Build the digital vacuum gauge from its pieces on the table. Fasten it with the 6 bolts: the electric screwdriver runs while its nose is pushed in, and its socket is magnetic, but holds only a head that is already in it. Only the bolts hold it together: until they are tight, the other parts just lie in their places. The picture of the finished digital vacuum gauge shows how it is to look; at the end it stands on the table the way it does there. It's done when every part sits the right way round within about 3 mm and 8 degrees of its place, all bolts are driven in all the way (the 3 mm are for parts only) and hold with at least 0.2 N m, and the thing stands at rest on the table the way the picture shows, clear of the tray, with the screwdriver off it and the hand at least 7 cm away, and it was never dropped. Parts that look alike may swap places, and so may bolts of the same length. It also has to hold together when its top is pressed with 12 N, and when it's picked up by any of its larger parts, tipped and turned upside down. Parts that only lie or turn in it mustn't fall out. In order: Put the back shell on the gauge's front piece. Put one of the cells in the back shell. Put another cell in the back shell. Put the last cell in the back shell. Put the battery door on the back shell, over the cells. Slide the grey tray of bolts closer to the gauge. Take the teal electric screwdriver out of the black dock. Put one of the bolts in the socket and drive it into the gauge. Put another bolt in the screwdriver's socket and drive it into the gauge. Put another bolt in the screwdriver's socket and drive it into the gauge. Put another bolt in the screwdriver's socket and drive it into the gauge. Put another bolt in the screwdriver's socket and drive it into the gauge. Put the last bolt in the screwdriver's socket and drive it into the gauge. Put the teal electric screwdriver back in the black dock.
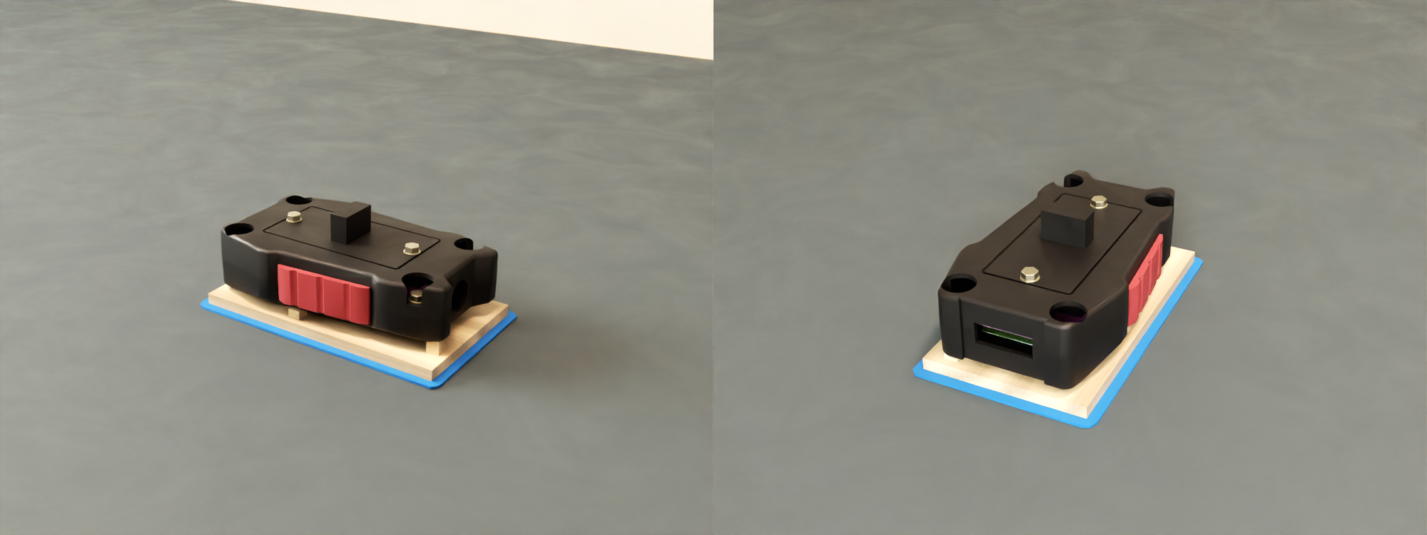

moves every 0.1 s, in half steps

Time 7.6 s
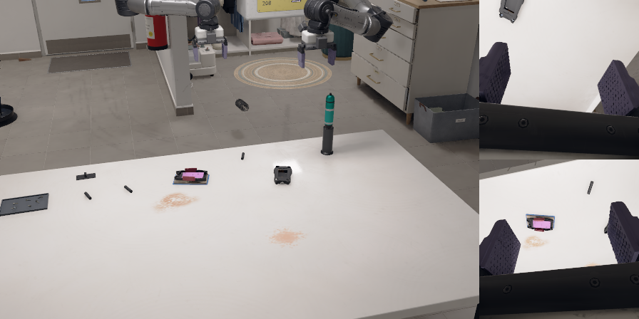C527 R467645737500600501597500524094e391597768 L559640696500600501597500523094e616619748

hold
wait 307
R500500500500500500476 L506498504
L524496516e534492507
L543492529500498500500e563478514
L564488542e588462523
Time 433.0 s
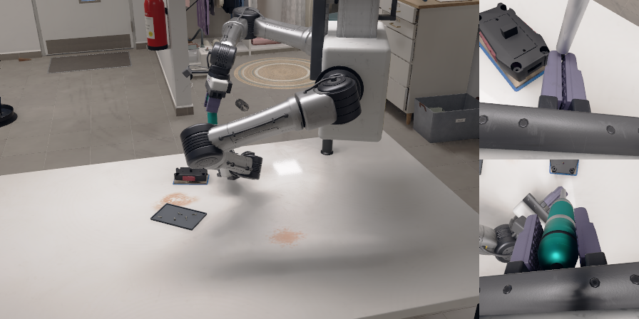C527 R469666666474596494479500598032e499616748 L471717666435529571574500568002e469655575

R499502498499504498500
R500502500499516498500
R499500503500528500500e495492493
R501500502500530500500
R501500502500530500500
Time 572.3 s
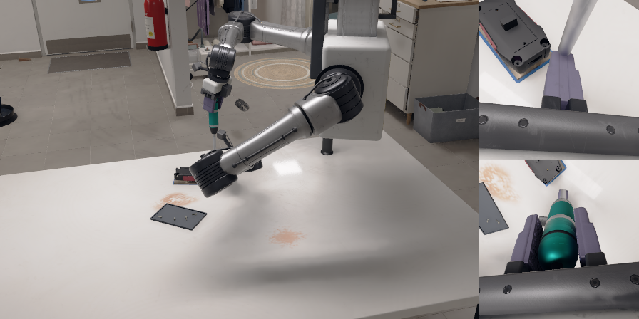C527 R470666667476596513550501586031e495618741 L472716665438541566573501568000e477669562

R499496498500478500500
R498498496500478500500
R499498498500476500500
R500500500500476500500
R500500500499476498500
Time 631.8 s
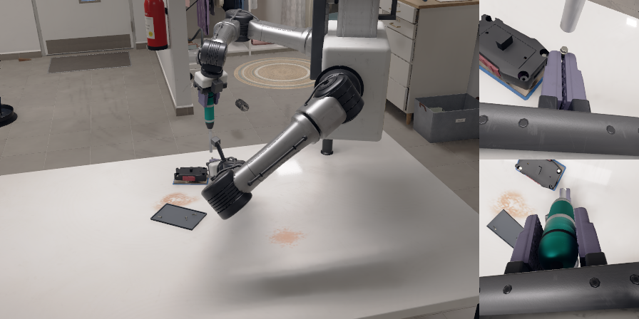C527 R467660666484596522581500559032e492615736 L470716664456527586589500545002e485676547

hold
hold
hold
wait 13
R500502500
R502510499
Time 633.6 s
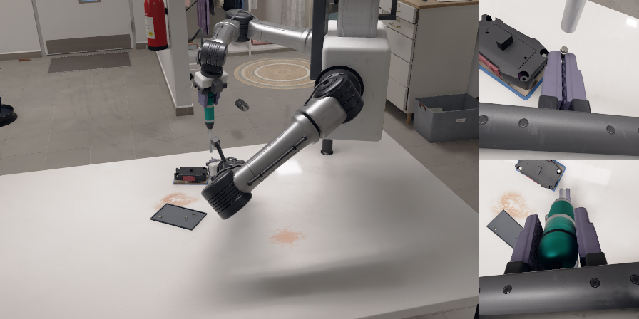C527 R467661666484596522581500559032e492615736 L469716664456527586589500545002e485676547

R504518498
R504520498
R502516499
R502510499 L500498500
hold
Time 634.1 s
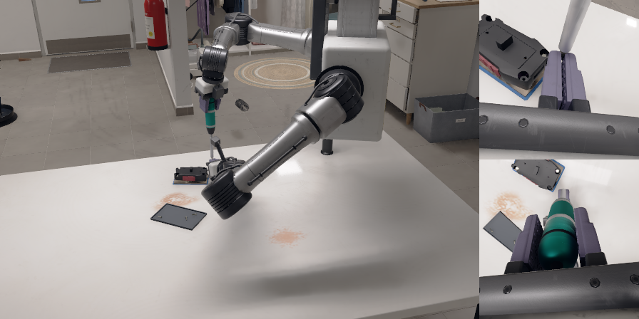C527 R468665666484596522581500559032e492618736 L470716664456527586589500545002e485676547

R500502500
R500502500
R500502500
hold
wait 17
R500500500500498500500
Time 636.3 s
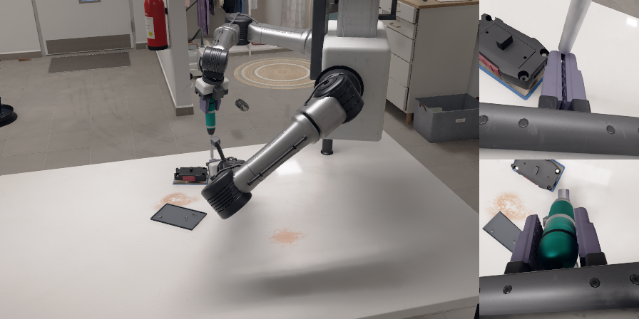C527 R468666666484596522581500559032e492618736 L470716664456527586589500545002e485675547

R500500500500490500500
R499500498500480500500
R497500499500476500500
R497498499500476500500
R498498501500478500500
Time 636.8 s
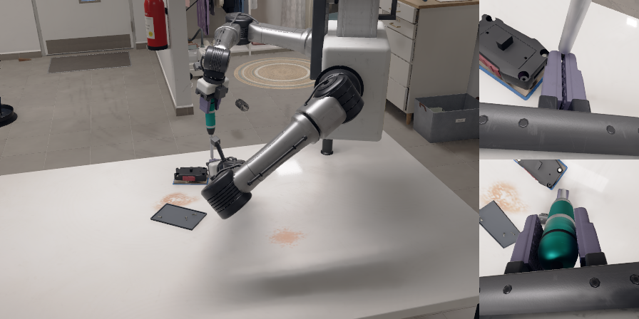C527 R468665666480596519569500573032e493618737 L470716664456527586589500545002e485675547

R499500498500478500500
R499500498500476500500
R499500498500476500500
R500498500500476500500
R500498500500476500500
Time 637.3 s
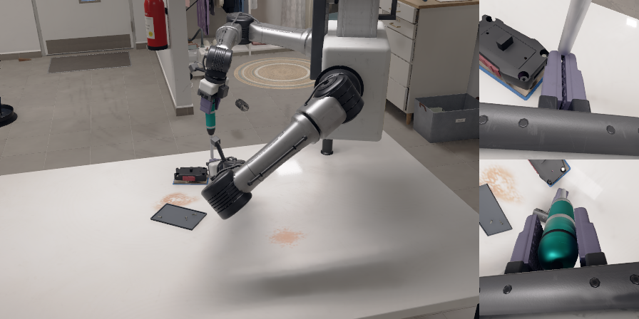C527 R468666665477596514551500586032e493618739 L470716664456527586589500545002e485676547

R497500499500476500500
R499500498500476500500
R499498498500476500500
R500496500500476500500
R500498500498478501500
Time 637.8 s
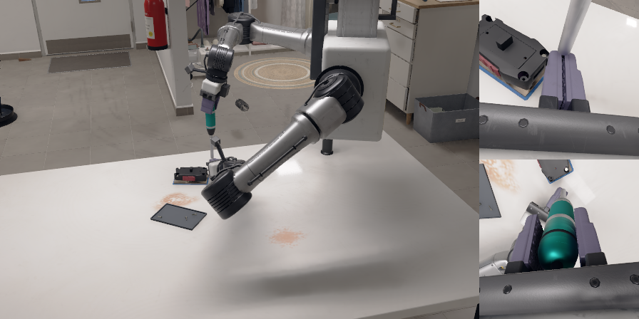C527 R468666665474596508531500595032e495619741 L470716664456527586589500545001e485676547

R500498500498478501500
R497498499500476500500
R497498499500476500500e505494507
R499498498500476500500
R500498500500476500500
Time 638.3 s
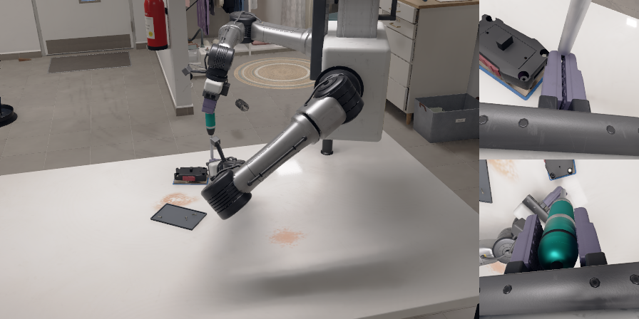C527 R467666665473596502509500600032e496618743 L470716664456527586589500545002e485676547

R502498499498476501500
R500498500498478501500
R499498498500478500500
R498498496500476500500
R499498498500476500500
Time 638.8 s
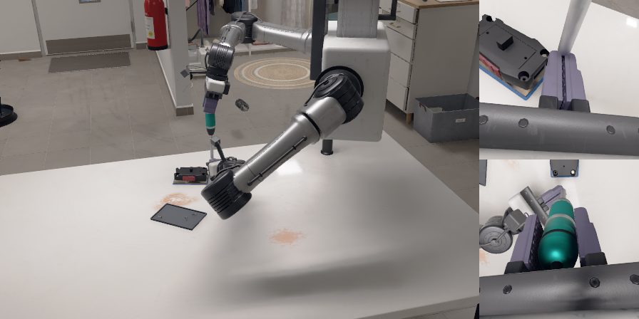C527 R467666664473596496487500599032e497619745 L470716664456527586589500545002e485676547

R499498498498480501500
R500498500498494501500
R500498500498508501500
R500498500498516501500
R499498498498518501500
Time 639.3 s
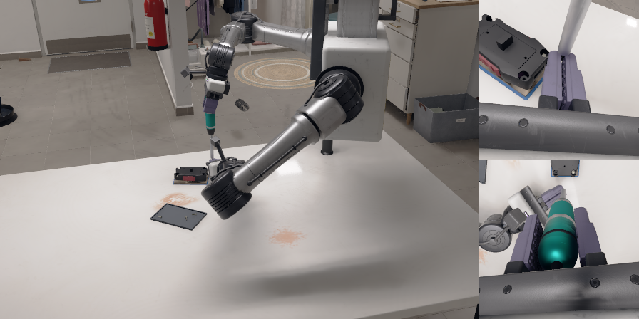C527 R467666664473596497489500599032e497619746 L470716664456527586589500545002e485676547

R500498500498518501500
R500498500498516501500
R500498500498502501500
R499498498500490500500
R500498500498490501500
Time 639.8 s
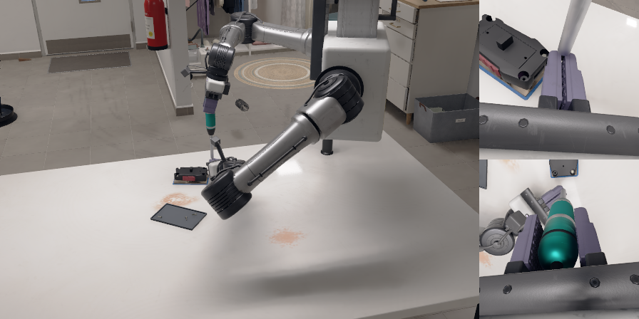C527 R467666664473596498492500600032e497619745 L470716664456527586589500545002e485676547

hold
hold
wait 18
R497498499
R497496499
hold
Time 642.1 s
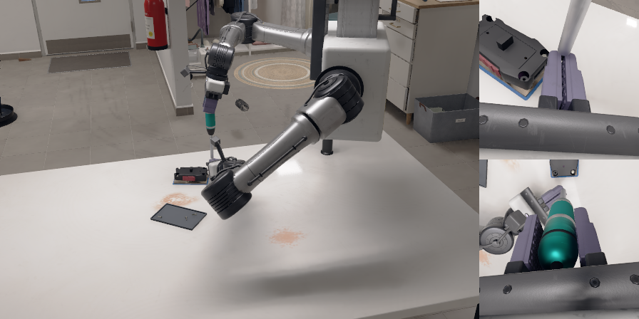C527 R467666664473596497491500600032e497619745 L469716664456527586589500545002e485676547

hold
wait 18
L500502500500500500515
L500502500500500500509
hold
hold
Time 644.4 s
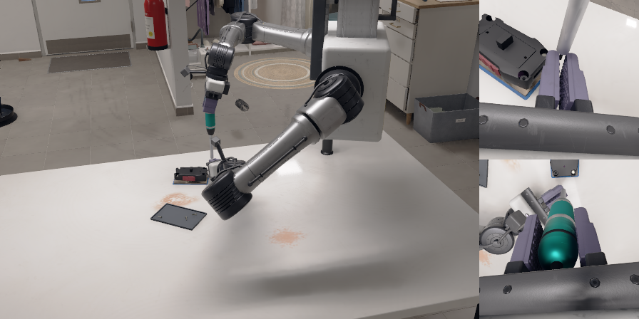C527 R467666664473596497491501600032e497619745 L470716664456527586589500545010e485676547

hold
hold
R500498500502500499500
hold
L498500501
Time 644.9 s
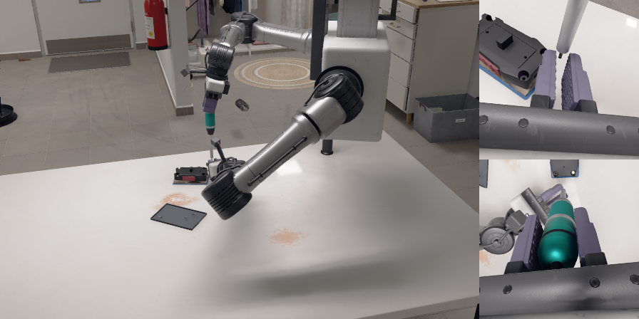C527 R467666664473596497491500600032e497619745 L470716664456527586589500545011e485676547

hold
hold
hold
hold
hold
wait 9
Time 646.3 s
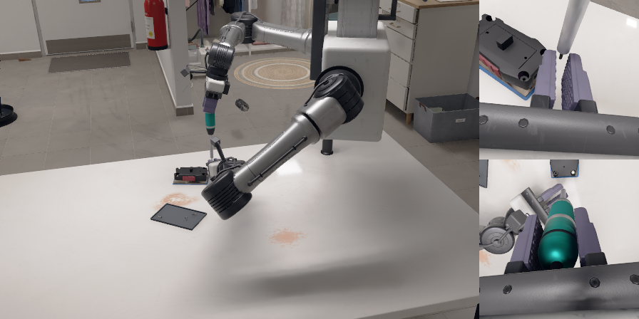C527 R467666664473596497491500600032e497619745 L469716664456527586589500545011e485676547

hold
hold
hold
hold
hold
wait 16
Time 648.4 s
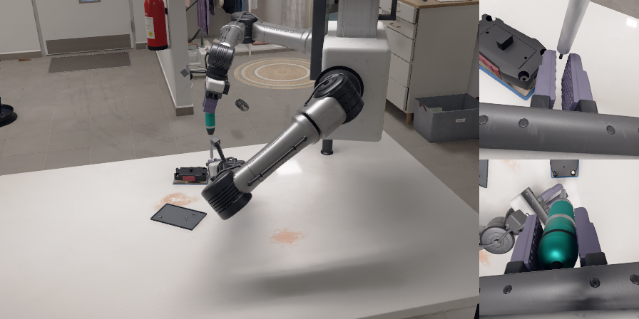C527 R467666664473596497491500600032e497619745 L469716664456527586589500545011e485676547

hold
hold
hold
hold
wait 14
R500496500
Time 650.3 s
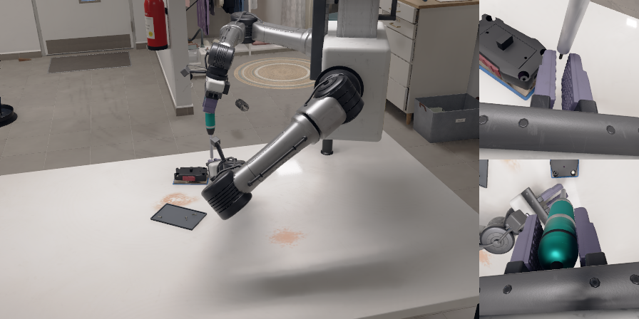C527 R467666664473596497491500600032e497619745 L469716664456527586589500545011e485676547

R501486502
R489480505500498500500
R465482509500496500500
R443488514500496500500
R431496517500494500500
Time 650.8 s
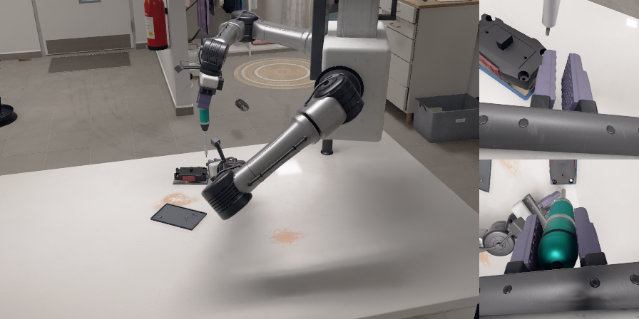C527 R461662666473596497489500599032e497618745 L469716664456527586589500545011e485676547

R426506519500492500500e498504494 L492496501500500500495
R421510519500492500500 L469486505497500499500
R422514516501492502500 L447478508495500498500
R431524513499492503500 L430480511495502498500
R449540509500494500500 L430492511494502496500
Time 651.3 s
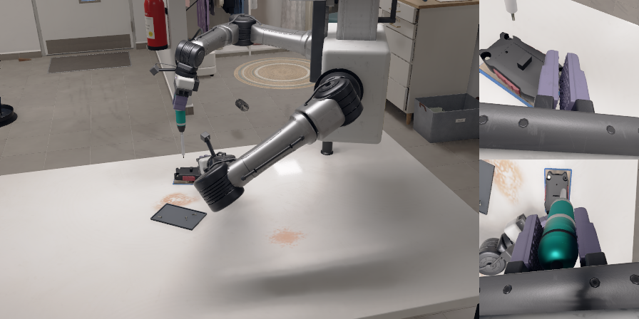C527 R441666670473596495482500598032e495622742 L460713666457530585589500545002e480670549

R476546506500496500500 L442500512494500496500
R496540502500496500500 L458506509495498498500
R503522501 L476512504
L491512500
L498512496
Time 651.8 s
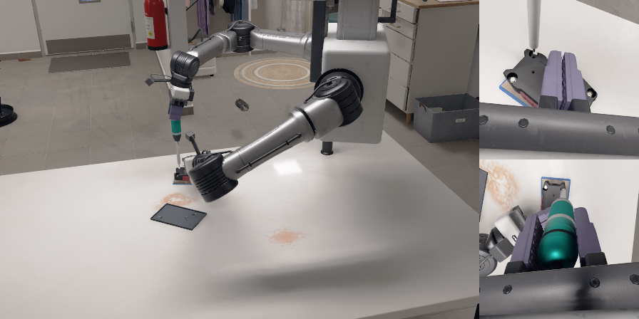C527 R438674671474596494479500598032e495626742 L450715667457533584589500545002e477667553

L499510498
L497510499
L497508499
hold
hold
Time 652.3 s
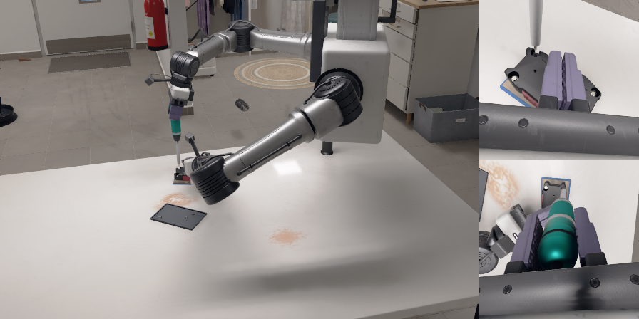C527 R438674671474596494479500598032e495626742 L449716667457533584589500545002e478669553

L504508498
hold
hold
hold
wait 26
R501502502
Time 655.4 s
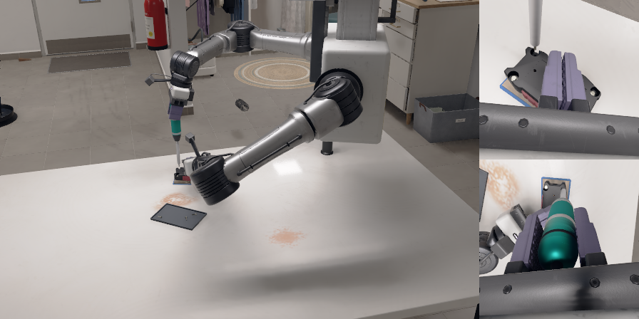C527 R438674671474596494479500598032e495626742 L450716667457532584589500545002e478669553

R503510501
R502516499
R502512499
R500508500
R501504502
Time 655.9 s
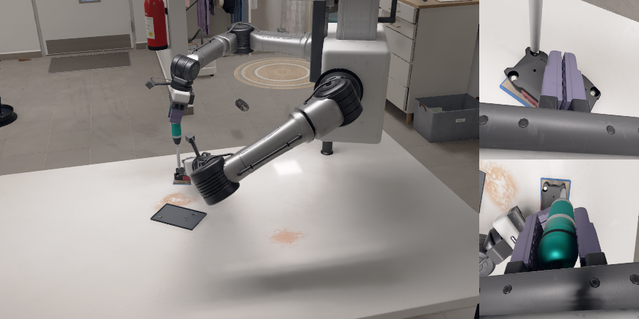C527 R438678671474596494479500598032e495628742 L450716667457532584589500545002e478669553

R501504502
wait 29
R502500499
R503500497
hold
R503498497
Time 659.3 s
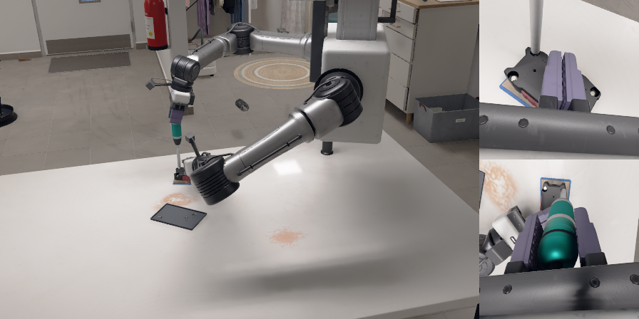C527 R438678671474596494479500598032e495628742 L450716667457532584589500545002e478669553

R501498497
hold
R501500497
hold
hold
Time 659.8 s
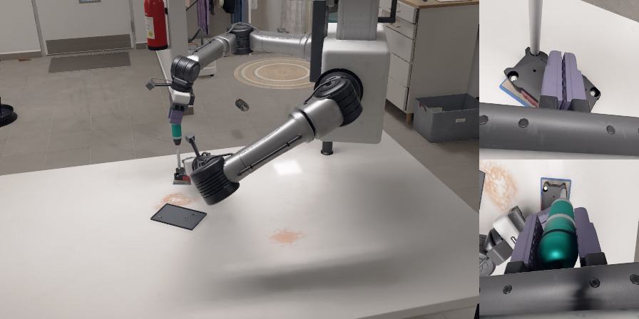C527 R438678670473596495479500598032e494628741 L450716667457532584589500545002e478669553

R502502499
hold
R501500502
R502500504
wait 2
R500498500
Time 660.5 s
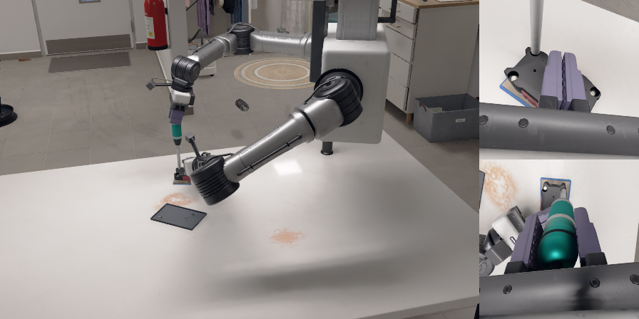C527 R438678671473596494479500598032e495628742 L450716667457532584589500545002e478669553

hold
hold
hold
Re502558499
hold
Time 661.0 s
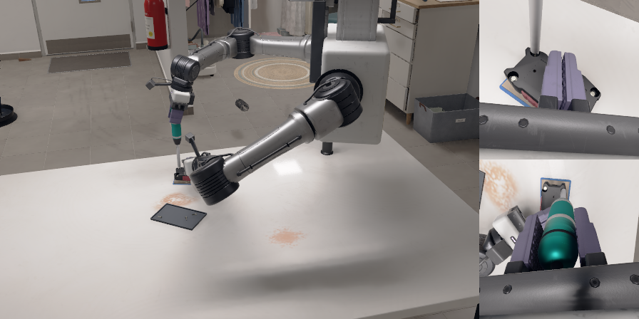C527 R438678671474596494479500598032e495633742 L449716667457532584589500545002e478669553

hold
hold
hold
hold
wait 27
R502504499
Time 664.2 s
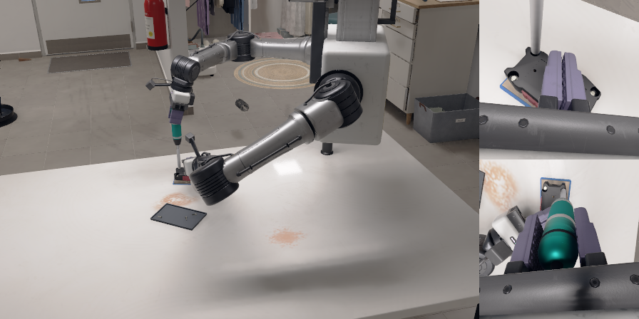C527 R438678671474596494479500598032e495636742 L450716667457532584589500545002e478669553

R502510499
R502512499
R500510500
R500512500
hold
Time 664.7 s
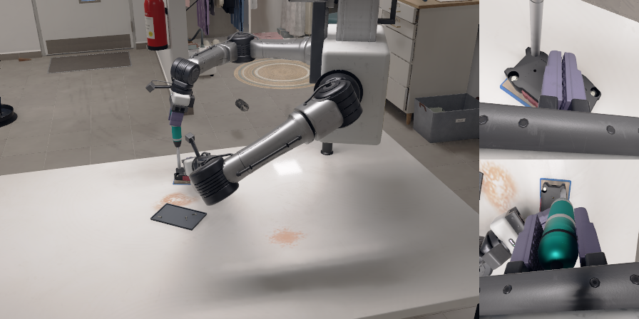C527 R438680671474596494479500598032e495637741 L449716667457532584589500545002e478669553

R502510499
hold
R502510499
hold
R503510501
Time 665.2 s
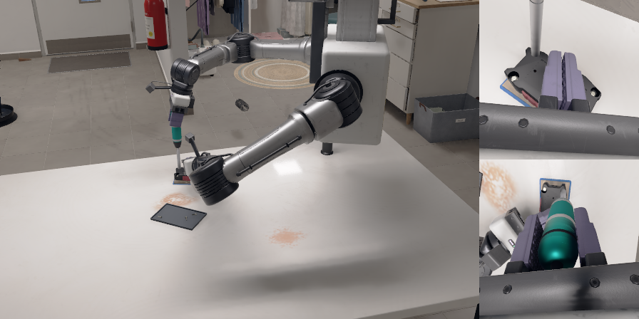C527 R438681671474596494479500598032e495637741 L449716667457532584589500545002e478669553

R503510501
hold
R502510499
hold
hold
